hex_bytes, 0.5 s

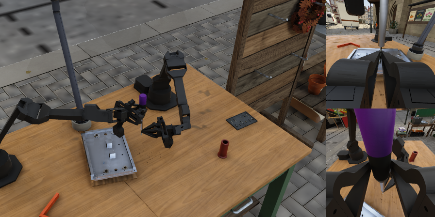R -13 1146 1412, 65 33 68, 72 0 -69, 31. L -4 1281 1413, -98 5 -20, -20 0 98, 2. Camera 2194, 4 63 78, 100 -7 0

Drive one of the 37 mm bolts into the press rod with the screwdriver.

800800800800800800AE3800800800800800800BF4
